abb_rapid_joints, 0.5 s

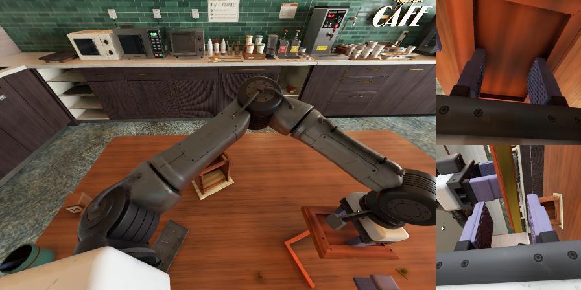R joints 78 40 -98 111 -102 -11 -92, 513 5 225, 31 95 0, 0 0 -100, 45. L joints 111 26 -112 94 109 -76 44, 544 106 241, -1 0 -100, 29 96 -1, 55. Torso joints 268. Base. Head 74 44. Camera 183 79 661, 20 69 -69, 96 -28 0
T_ROB_R: MoveAbsJ [77.7,40.5,-98.0,111.1,-102.1,-11.2,-92.5], vmax, fine, tool0;
T_ROB_R: g_MoveTo 45.4;
T_ROB_L: MoveAbsJ [111.0,26.2,-112.4,94.0,109.0,-76.5,44.4], vmax, fine, tool0;
T_ROB_L: g_MoveTo 54.9;
Set_torso [267.5];
Set_base [0.0,0.0,0.0];
Set_head [73.8,43.8];

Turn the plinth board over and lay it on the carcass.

T_ROB_R: MoveAbsJ [77.7,40.5,-98.0,111.1,-102.2,-11.3,-92.4], vmax, fine, tool0;
T_ROB_L: MoveAbsJ [111.1,26.2,-112.4,94.0,109.1,-76.6,44.4], vmax, fine, tool0;
T_ROB_L: g_MoveTo 62.8;
Set_base [0.0,0.0,1.1];
Set_head [73.8,43.7];
